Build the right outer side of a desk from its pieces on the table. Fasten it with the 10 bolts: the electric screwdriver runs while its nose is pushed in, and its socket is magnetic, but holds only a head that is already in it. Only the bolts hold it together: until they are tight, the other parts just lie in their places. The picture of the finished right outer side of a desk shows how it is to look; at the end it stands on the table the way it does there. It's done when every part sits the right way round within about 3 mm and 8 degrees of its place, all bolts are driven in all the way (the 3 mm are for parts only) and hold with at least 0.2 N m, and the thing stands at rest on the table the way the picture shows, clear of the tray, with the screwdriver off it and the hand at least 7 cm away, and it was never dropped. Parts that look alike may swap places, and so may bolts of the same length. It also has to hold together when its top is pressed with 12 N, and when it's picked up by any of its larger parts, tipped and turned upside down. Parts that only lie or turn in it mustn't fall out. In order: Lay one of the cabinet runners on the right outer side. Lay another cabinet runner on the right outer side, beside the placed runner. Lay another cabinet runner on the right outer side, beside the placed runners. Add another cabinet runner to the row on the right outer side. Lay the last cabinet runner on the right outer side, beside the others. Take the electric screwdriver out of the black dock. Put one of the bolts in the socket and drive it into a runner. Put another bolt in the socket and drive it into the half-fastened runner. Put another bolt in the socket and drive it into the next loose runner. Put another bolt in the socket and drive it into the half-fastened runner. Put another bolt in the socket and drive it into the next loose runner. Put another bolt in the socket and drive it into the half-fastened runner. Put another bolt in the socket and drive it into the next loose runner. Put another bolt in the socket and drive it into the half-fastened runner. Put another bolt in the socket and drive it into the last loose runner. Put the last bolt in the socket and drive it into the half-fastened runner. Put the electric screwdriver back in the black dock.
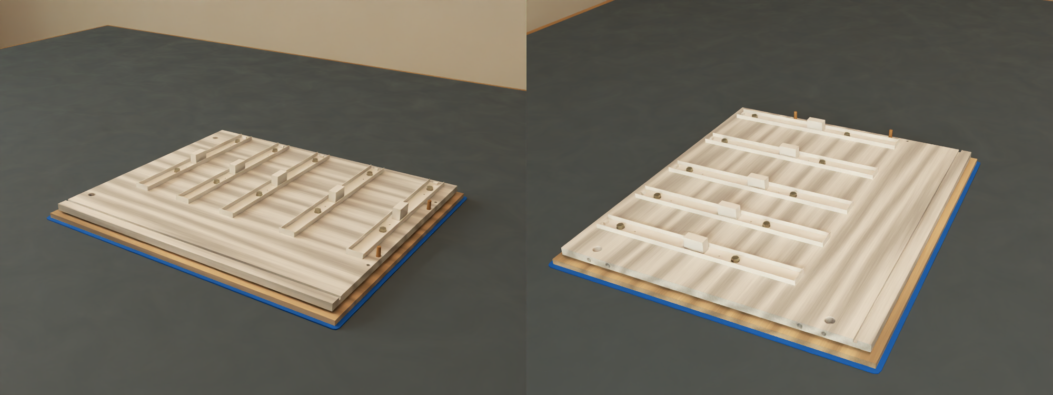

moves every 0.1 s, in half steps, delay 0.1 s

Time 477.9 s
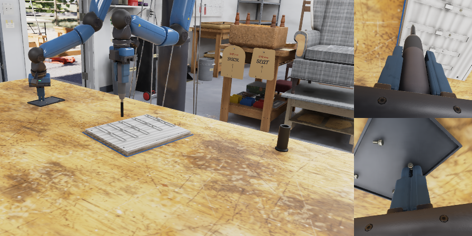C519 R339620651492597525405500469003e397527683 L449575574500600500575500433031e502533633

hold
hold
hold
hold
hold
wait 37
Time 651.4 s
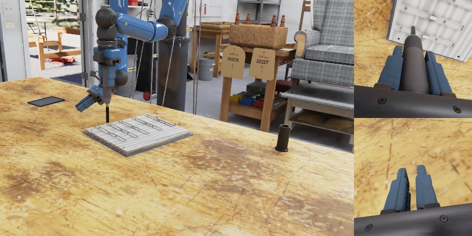C519 R398613597430551449441500581014e429533688 L444574552499600500581501441031e493527616

L601492480500476497500
L601492483500478497500
L600490484500476500500
L600488481500476500500
L601488480499476499500
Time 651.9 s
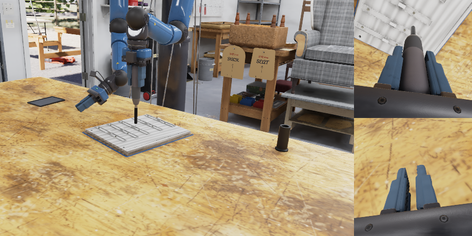C519 R398613597430551449441500581014e429533688 L472572546499600500592501461031e504530618

L603490478500476497500
L603490478501476499500
L600488478500478500500
L601488480499478499500
L601488480499476499500
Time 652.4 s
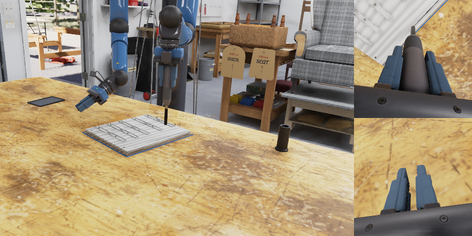C519 R398613597430551449441500581014e429533688 L500569540499600500598501483031e512529616

L601488480500476500500
L601488480501476499500
L601488483500476497500
L600488484499478499500
L601488485500478500500
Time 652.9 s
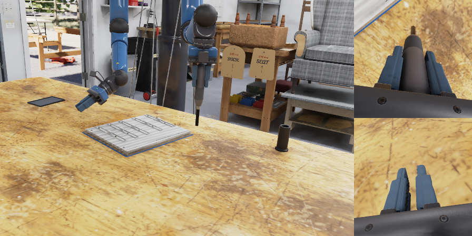C519 R398613597430551449441500581014e429533688 L529567534500600500600500506031e520527610

L602486490500476500500
L602482495499476499500
L600482500499476499500
L600482502500476500500
L600482502501476499500
